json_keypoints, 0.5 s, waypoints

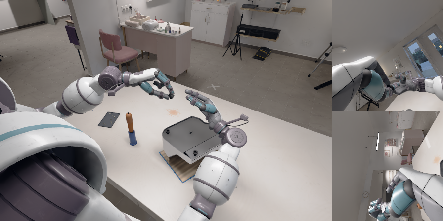R 611 -129 425, -39 74 55, 81 56 -18, 20, tips 21 30 153, 23 86 155, 9 54 93. L 566 -51 432, 34 -69 -65, -45 49 -75, 0, tips 21 -43 153, 24 -71 155, 9 -55 81. Base. Camera 16 -441 884, 63 46 -63, 58 -81 -1
{"right": {"points": [657.0, -217.4, 358.3, 594.5, -140.2, 428.5, 626.7, -117.8, 421.1], "thumb": [21.2, 29.9, 153.1], "index": [22.7, 86.3, 154.6], "middle": [8.9, 54.2, 92.7]}, "left": {"points": [526.0, 31.4, 509.8, 561.7, -46.0, 424.7, 570.7, -55.7, 439.7], "thumb": [21.4, -42.6, 152.9], "index": [24.2, -71.1, 154.8], "middle": [8.9, -54.9, 80.6]}, "base": [0.0, 0.0, 0.000]}

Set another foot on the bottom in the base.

{"right": {"points": [651.3, -208.1, 366.3, 588.9, -130.7, 436.4, 621.6, -108.4, 429.3], "thumb": [21.5, 30.1, 153.1], "index": [22.4, 85.8, 154.5], "middle": [8.9, 54.2, 92.8]}, "left": {"points": [537.3, 13.6, 537.0, 578.6, -70.8, 461.6, 587.0, -78.8, 477.9], "thumb": [22.0, -48.6, 152.0], "index": [25.2, -64.9, 153.0], "middle": [8.9, -54.9, 80.4]}, "base": [0.0, -0.1, 0.000]}
